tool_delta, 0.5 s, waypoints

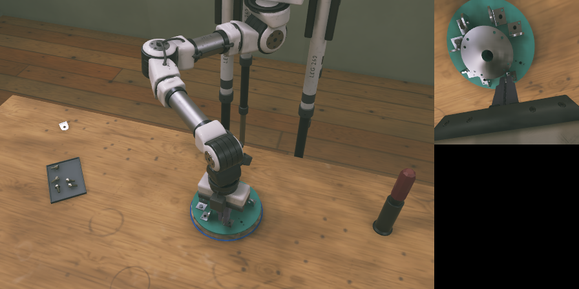R 8 811 577, 1 100 0, 91 0 -41, 2. Base. Camera 869, -1 70 71, 100 1 0

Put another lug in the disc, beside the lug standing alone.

R501500502500500500498 B500500500
